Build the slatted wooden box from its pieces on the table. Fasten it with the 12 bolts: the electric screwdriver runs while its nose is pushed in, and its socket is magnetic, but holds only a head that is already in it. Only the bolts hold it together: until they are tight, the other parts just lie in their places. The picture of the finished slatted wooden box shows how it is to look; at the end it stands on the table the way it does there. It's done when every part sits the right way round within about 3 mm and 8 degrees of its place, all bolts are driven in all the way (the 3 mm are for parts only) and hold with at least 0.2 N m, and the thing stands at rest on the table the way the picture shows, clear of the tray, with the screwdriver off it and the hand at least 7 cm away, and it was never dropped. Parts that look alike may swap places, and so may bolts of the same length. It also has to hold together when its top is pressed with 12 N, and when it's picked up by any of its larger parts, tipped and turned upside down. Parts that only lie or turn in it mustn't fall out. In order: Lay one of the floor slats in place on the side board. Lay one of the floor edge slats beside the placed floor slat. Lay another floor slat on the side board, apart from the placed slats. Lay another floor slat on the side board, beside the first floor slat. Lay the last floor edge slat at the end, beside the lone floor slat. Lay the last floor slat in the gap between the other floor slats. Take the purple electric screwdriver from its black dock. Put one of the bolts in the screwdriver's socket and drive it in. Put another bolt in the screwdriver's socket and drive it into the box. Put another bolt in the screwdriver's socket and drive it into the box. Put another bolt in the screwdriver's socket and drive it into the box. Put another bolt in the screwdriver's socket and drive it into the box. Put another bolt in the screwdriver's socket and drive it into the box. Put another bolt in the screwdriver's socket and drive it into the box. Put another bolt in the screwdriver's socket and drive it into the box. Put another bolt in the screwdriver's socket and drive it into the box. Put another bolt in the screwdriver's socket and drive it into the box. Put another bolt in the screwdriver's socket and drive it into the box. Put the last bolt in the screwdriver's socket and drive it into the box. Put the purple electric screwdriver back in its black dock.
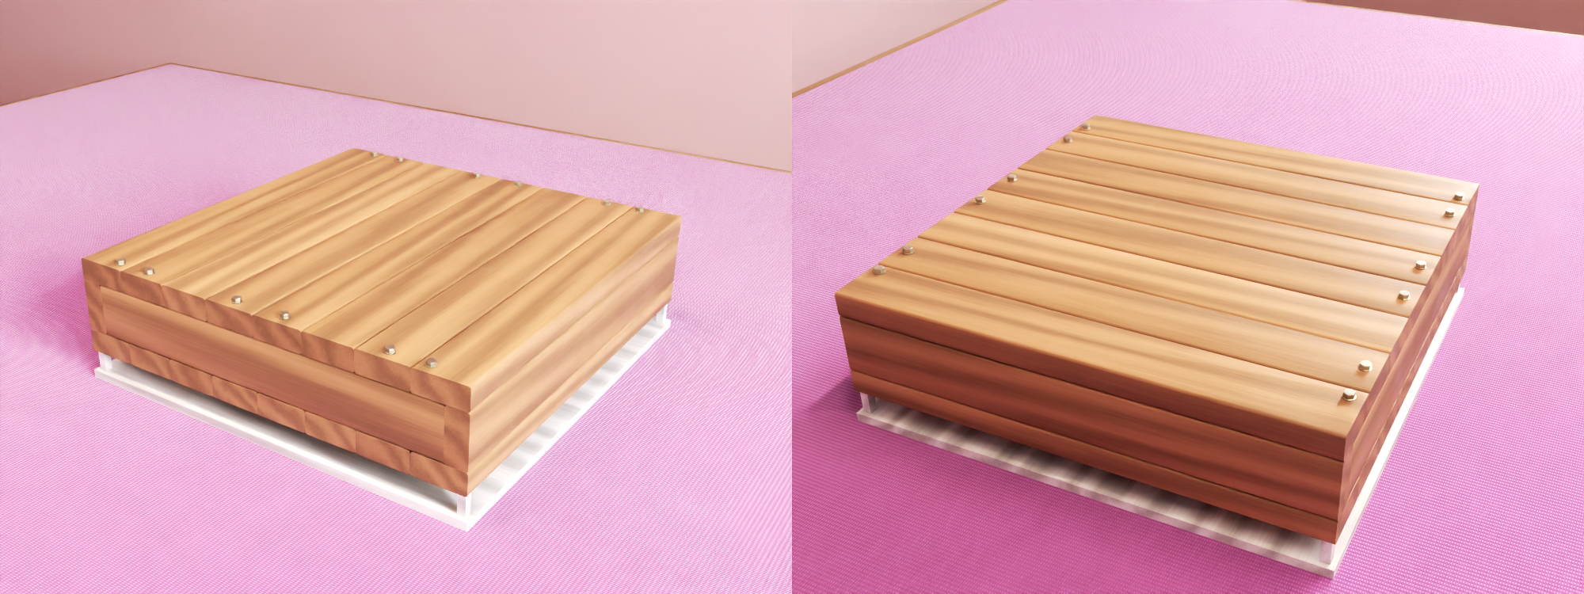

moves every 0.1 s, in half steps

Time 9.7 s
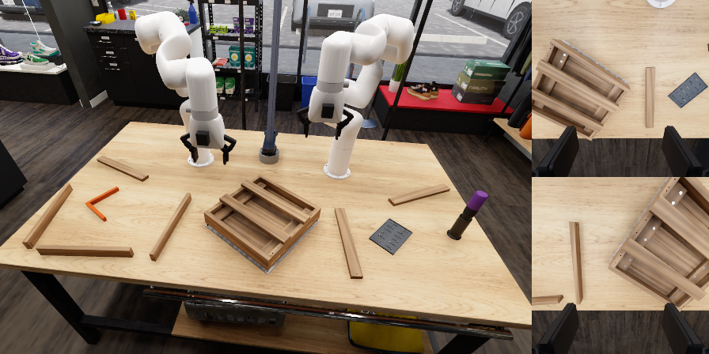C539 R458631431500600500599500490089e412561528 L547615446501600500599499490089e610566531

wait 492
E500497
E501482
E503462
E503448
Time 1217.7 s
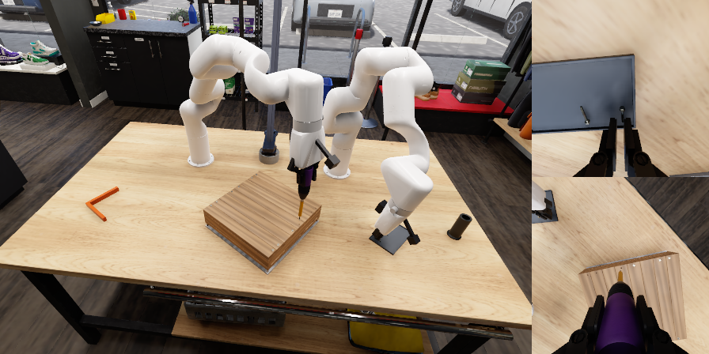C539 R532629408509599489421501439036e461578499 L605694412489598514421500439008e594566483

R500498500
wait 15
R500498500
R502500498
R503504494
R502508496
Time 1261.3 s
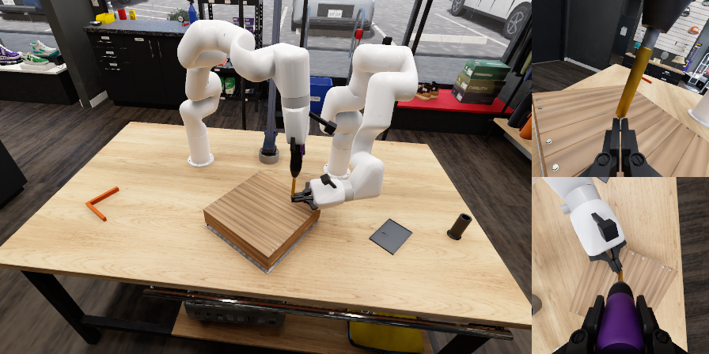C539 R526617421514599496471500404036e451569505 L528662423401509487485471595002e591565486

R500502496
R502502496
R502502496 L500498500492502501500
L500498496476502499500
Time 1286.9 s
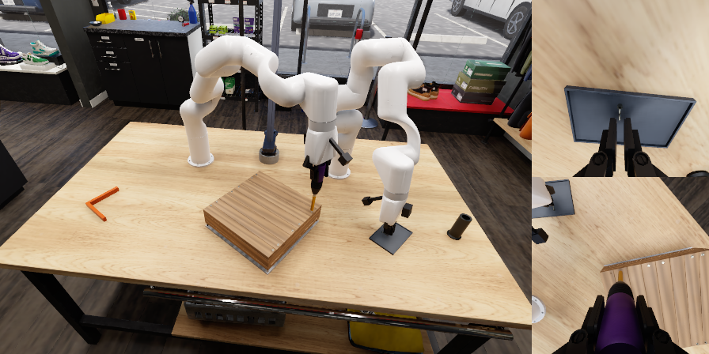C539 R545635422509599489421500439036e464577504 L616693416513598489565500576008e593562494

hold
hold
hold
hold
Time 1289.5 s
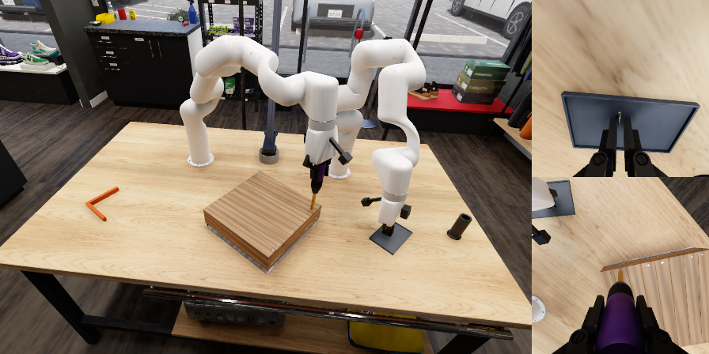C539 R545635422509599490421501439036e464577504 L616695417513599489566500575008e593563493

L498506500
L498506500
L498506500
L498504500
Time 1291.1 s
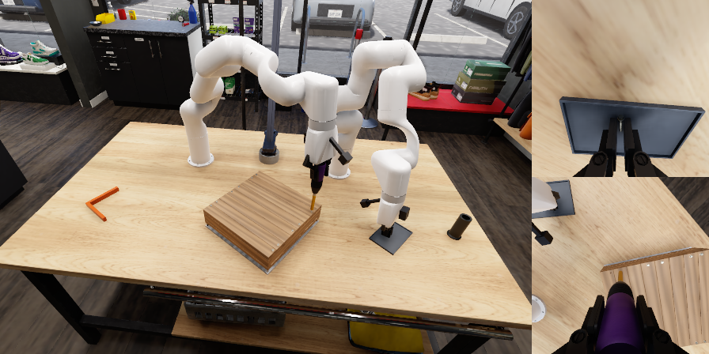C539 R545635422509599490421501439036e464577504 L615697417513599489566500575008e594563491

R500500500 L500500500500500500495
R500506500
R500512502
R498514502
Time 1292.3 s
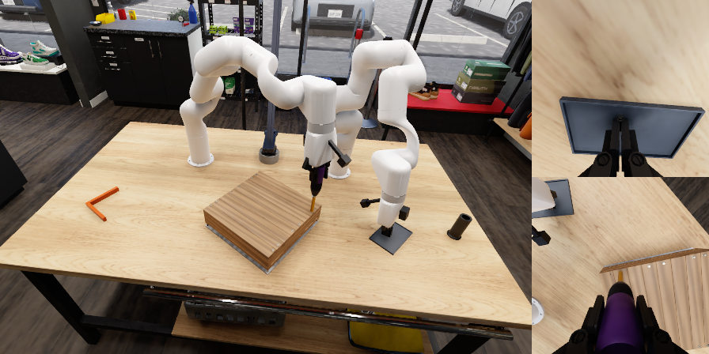C539 R544637422509599489421501439036e464577504 L615697417513599489566500575002e594563491

hold
hold
hold
hold
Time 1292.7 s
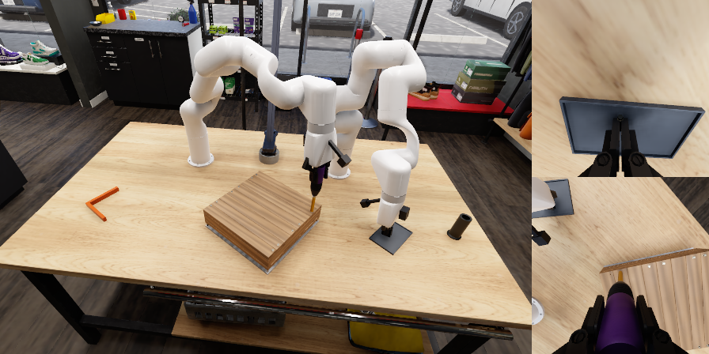C539 R544637422509599489421501439036e464577504 L615697417513599489566500575002e594563491

hold
hold
hold
hold
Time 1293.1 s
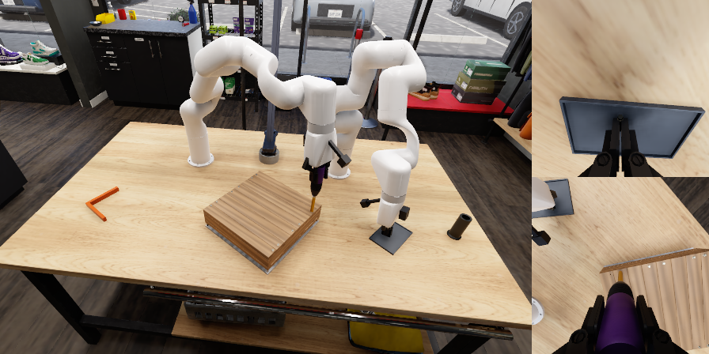C539 R544637422509599489421501439036e464577504 L615697417513599489566500575002e594563491

hold
hold
hold
hold
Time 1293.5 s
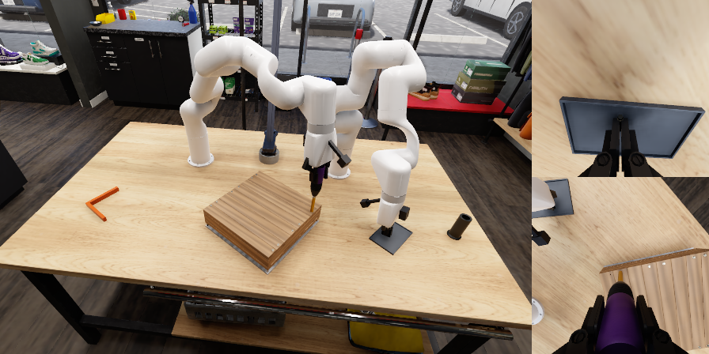C539 R544637422509599489421501439036e464577504 L615697417513599489566500575002e594563491

hold
hold
hold
L496498502502500502500
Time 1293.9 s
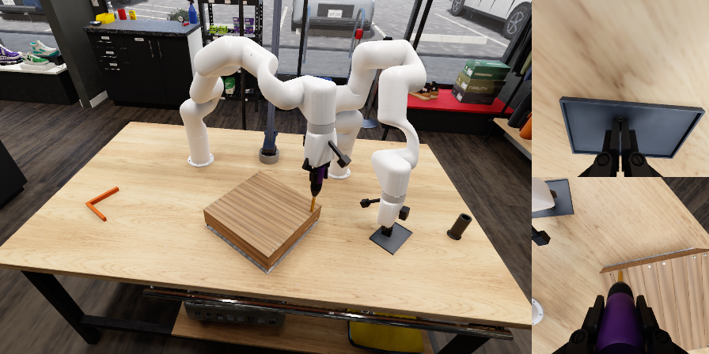C539 R544637422509599489421501439036e464577504 L615697417513599489566500575002e594563491

R498512500 L494498505505500506500
L496500502509500509500
R496514500 L500506502511500513500
L500508500514500517500
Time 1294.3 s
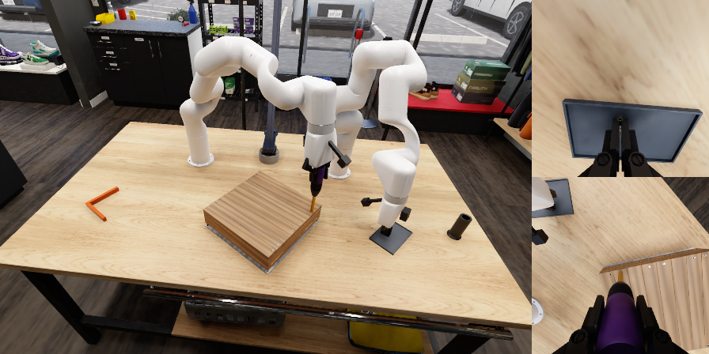C539 R544638422509599489421501439036e464577504 L615697417507600494567500575002e594563491

R498514502 L502512500514500515500
L500514500509500509500
L500512502
hold
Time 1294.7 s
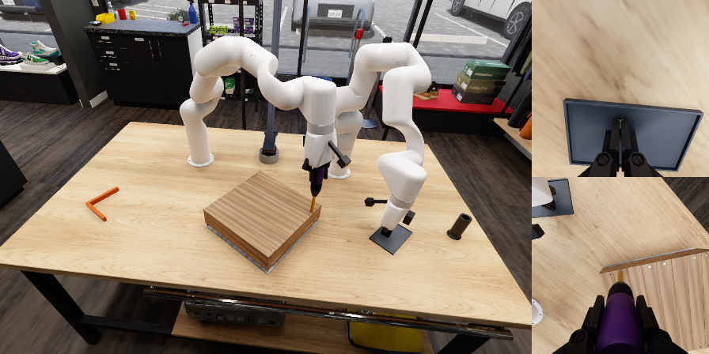C539 R544638422509599489421501439036e464577504 L615697417500600500566500575002e595564488

L498508502
L498500502
R496514500 L494490503504496502500
R496514502 L485474508511490507500
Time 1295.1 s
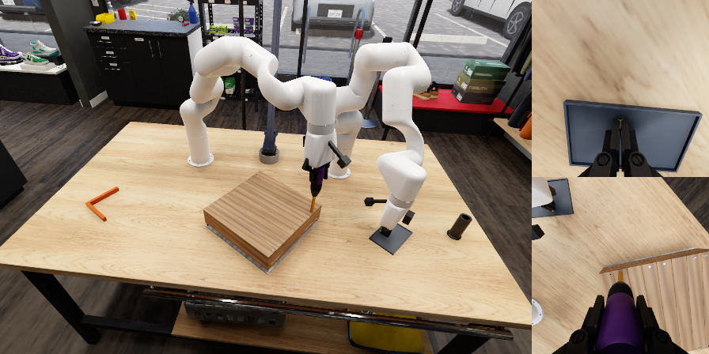C539 R544638422509599489421501439036e464577504 L614697418499600502566499575002e595564489

L473460509520482514500
R498514504 L453456513531472523500
L437458515538464532500
L425454512540458540500
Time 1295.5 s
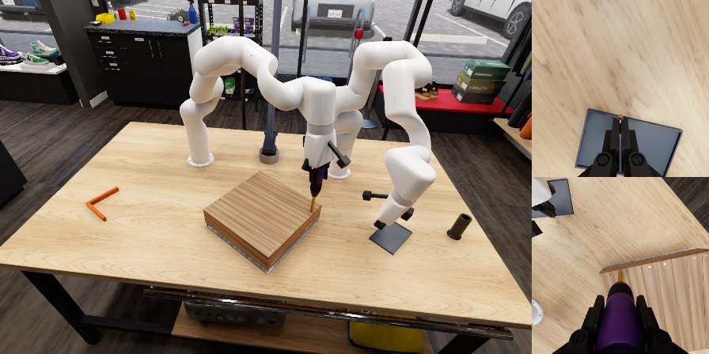C539 R544638422509599489421501439036e464576505 L607690419487598515554494584002e594564490

R498516502 L423454512541454546500
L421452512540454552500
R496516502 L421452512534452557500
L423454514528452559500
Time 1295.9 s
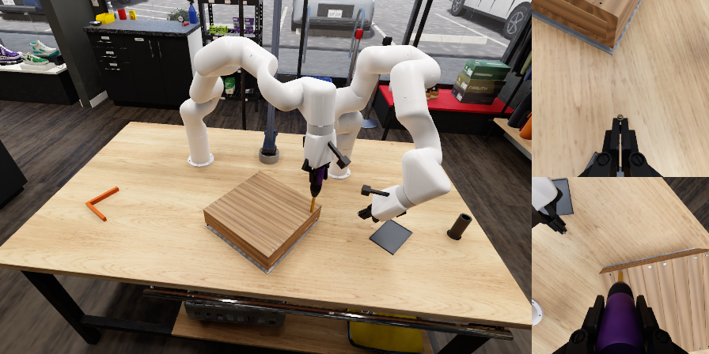C539 R544638422510599489421501439036e463576505 L589679422445578530525482595002e597566485

R498516502 L425456514524452560500
L423460514521452562500
L425462510513452563500
L428462507508454561500
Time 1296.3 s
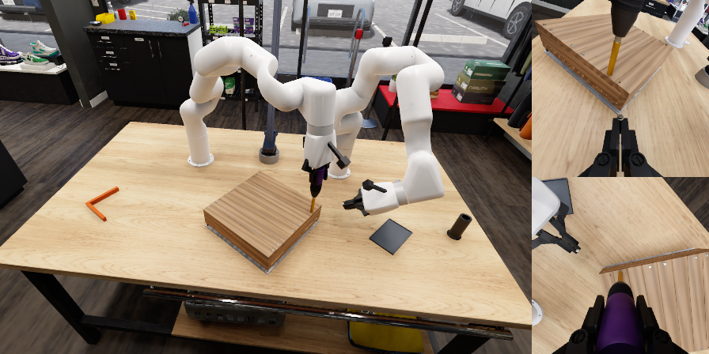C539 R544639422509599489421501439036e464576504 L573670425411544514502474597002e601566485

R496514502 L434460507504458556500
L448466507501466544500
L463474508500474534500
L479484506498484520500
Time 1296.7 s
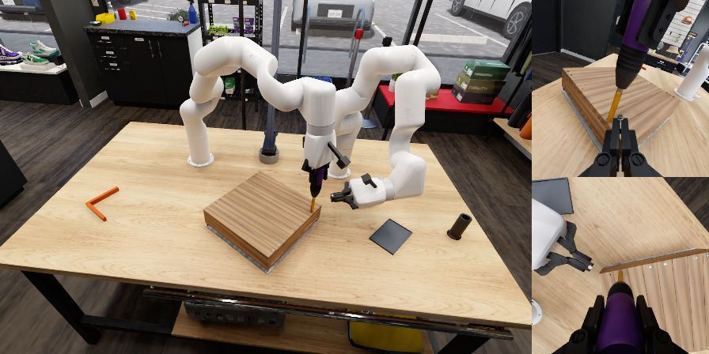C539 R544639422510599489421501439036e463576505 L563663426401515493489472595002e602566486

L488494505499492510500
hold
hold
hold
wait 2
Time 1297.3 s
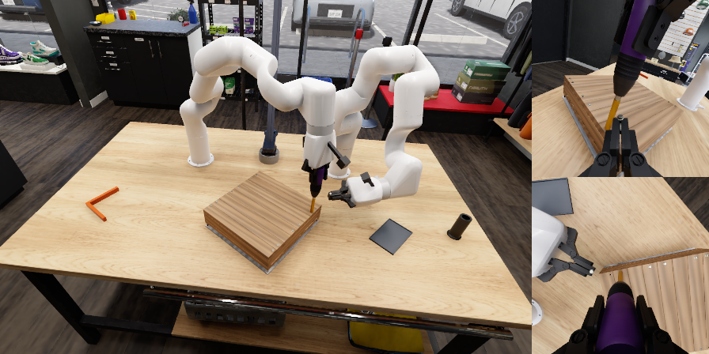C539 R544639422510599489421501439036e463576505 L561662427401509487485471595002e602566486

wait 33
R498512502
R500508502
R500500502
R498486502
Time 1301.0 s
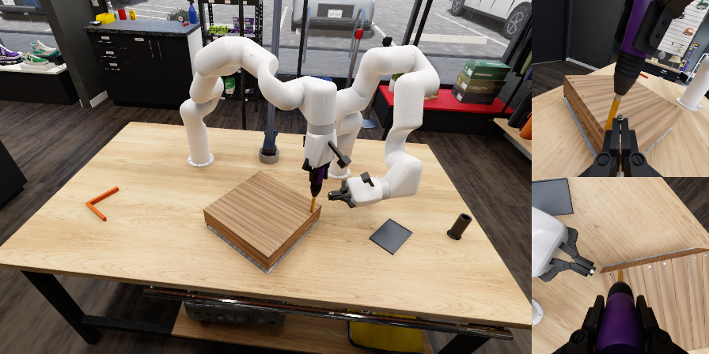C539 R544638422509599489421500439036e464577504 L560662427401509487486471595002e602566486

R494470501502498502500 L496500500
R482446498500494500500 L484500500
R468424497500488500500 L468498497
R456420499500482500500 L443500494
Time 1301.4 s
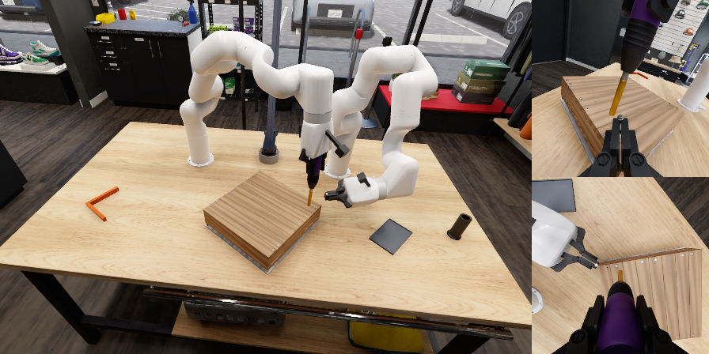C539 R540627422509599490425500434036e461575505 L556662426401509488486471595002e601566486

R450420503500478500500 L423502490
R446428502500478500500 L402500488
R446450500500482500500 L402496486
R456478503502488500500 L409496491
